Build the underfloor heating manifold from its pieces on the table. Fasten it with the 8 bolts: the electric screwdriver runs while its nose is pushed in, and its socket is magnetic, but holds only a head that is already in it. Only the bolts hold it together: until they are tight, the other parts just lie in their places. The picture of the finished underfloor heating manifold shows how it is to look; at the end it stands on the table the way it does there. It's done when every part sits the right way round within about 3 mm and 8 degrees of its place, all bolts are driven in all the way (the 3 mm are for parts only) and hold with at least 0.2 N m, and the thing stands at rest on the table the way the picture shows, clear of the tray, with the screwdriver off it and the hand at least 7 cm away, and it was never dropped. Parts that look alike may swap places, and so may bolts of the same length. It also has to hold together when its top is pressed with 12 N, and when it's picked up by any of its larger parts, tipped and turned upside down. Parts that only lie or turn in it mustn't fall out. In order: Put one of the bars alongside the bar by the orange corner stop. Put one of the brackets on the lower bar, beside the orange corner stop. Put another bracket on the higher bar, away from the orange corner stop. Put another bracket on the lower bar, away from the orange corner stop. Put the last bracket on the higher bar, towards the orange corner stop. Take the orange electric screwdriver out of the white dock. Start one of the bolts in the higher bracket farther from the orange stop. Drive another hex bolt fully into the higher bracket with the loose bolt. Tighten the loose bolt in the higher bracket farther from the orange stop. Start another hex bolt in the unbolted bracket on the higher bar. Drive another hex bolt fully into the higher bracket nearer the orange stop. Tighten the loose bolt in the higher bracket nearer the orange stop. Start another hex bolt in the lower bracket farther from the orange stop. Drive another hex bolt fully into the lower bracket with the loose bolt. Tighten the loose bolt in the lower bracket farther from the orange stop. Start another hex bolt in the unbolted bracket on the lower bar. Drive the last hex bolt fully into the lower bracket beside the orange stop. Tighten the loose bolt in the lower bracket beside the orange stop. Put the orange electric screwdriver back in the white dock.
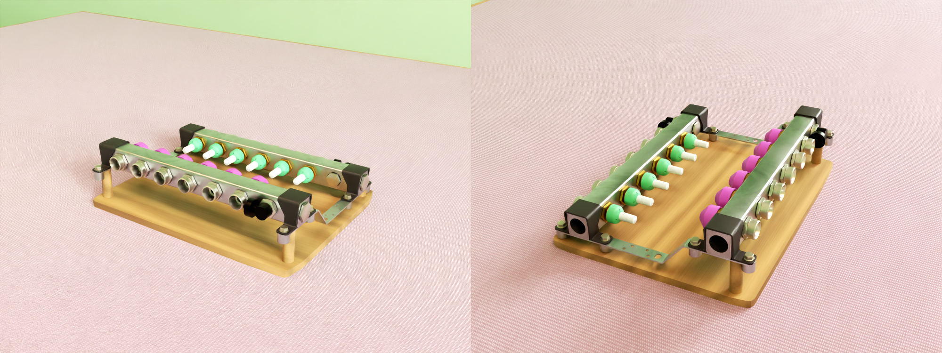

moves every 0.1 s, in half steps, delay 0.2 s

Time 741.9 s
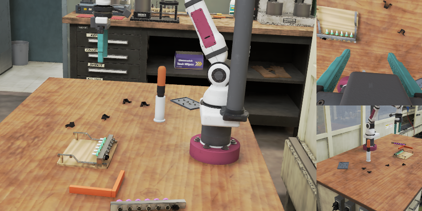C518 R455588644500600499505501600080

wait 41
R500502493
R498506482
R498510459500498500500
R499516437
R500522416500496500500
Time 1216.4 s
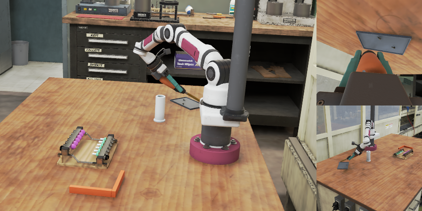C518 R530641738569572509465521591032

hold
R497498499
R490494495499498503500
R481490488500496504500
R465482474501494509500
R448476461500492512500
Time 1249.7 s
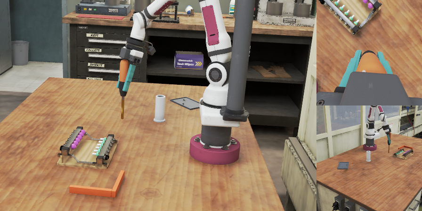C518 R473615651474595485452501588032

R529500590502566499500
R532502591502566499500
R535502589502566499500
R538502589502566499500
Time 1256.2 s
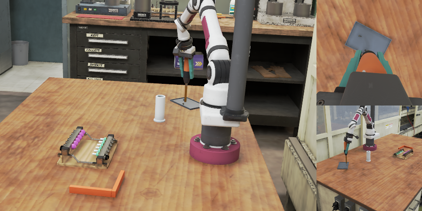C518 R537627745516596525584500446032

R493510507
R498508504
R501506502500496500500
R504504500500488500500
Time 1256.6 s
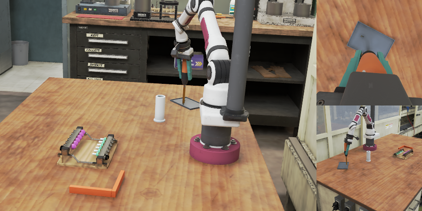C518 R536629746516596525584500446032

R511502498500472500500
R515502498500456500500
R522502498500444500500
R524500497500438500500
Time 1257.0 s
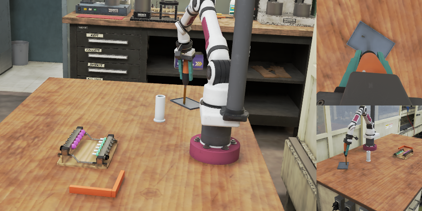C518 R538629746510596528593501462032

R526500496499436498500
R524500497501436497500
R525500494501434497500
R525500494499434498500
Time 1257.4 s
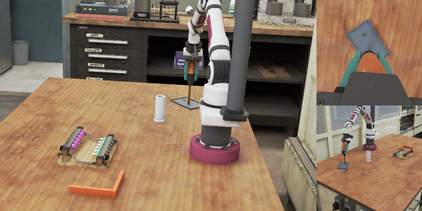C518 R542629746497595530600501506032

R525500494499434498500
R524502493500434500500
R525502492500434500500
R525502492500436500500
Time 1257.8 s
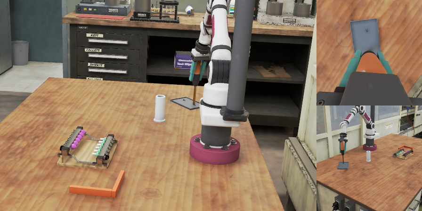C518 R547629744484595525586501551032

R526502493501436497500
R525502494501442497500
R518502496501456497500
R511502495500472500500
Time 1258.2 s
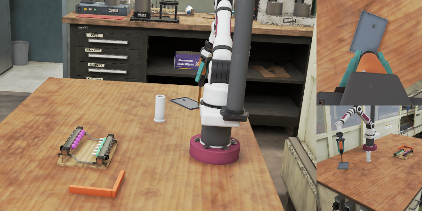C518 R552629743475595516556501583032

R505502497500486500500
hold
hold
hold
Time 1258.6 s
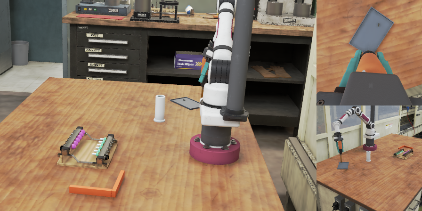C518 R554629742472595513545501589032

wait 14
R503502501
R504502500
R509502499
R511500498
R512500500499502498500
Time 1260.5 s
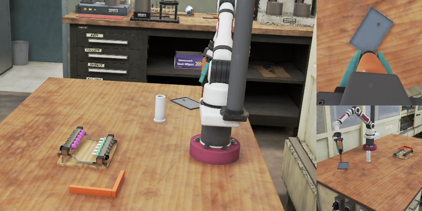C518 R554629742472595513545501589032

R512500500499508498500
R509500499501518497500
R506500501502528499500
R503500501499530498500
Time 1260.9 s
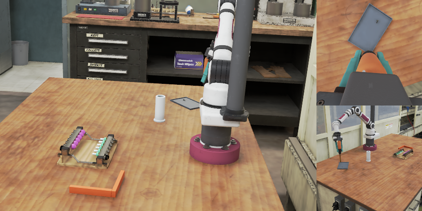C518 R557629742473595515550500587032

R503498501497526499500
R502494499499516498500
R497490499500506496500
R488488500499496487500
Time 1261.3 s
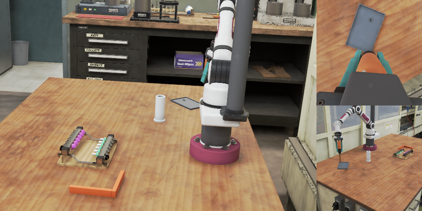C518 R557629742476595519565501576032

R474490500500490477500
R458496497502484461500
R449502496502480450500
R443508495502478442500
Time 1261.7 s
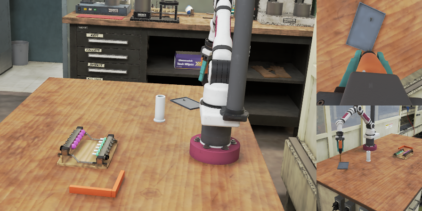C518 R552628742491598518559490580032

R442514493501476441500
R443520491503476440500
R449524489504476441500
R455528488503476444500
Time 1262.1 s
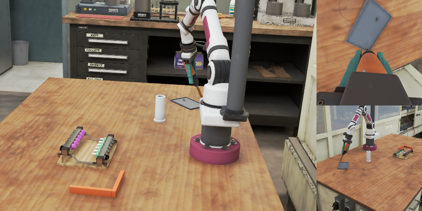C518 R541631740529593521536469588032

R462526488503480451500
R473520491501484464500
R483512496501490478500
hold
